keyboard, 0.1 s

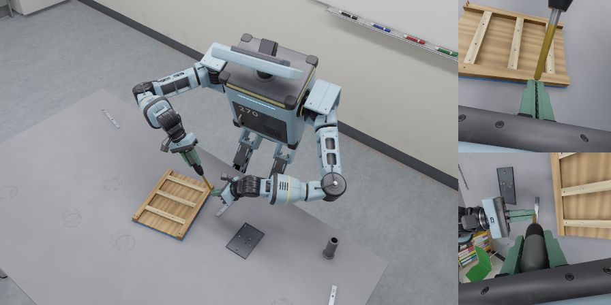R -57 1228 1184, 50 82 -27, -78 57 26, 31. L 32 1355 1137, -66 66 37, 48 -1 88, 2. Base. Camera 2212, 5 70 71, 100 -7 0

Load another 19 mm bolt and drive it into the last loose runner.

R> d1 w1 k3 q4 j2 x31 L> x2
